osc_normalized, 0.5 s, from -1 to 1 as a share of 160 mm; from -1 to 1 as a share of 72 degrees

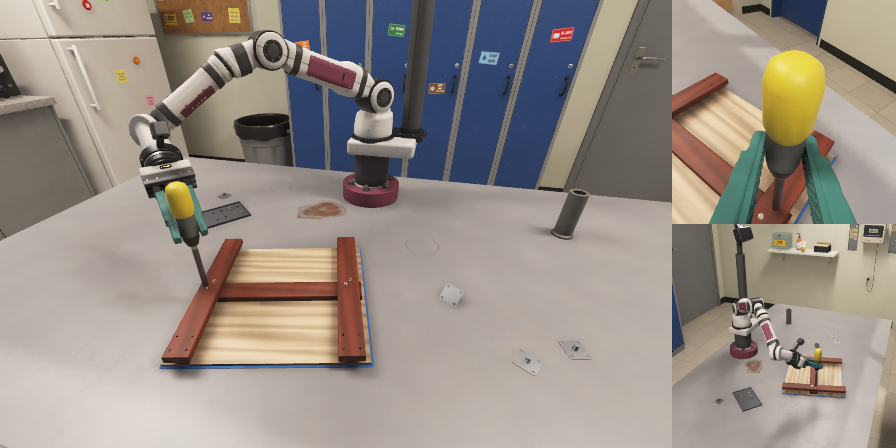R 527 -200 161, 57 66 -49, 76 -65 1, 29. Camera 867 158 434, -81 -26 -52, -29 96 -2

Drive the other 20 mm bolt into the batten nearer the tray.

[0.012, -0.004, -0.009, 0.000, 0.000, 0.000, 1.00]
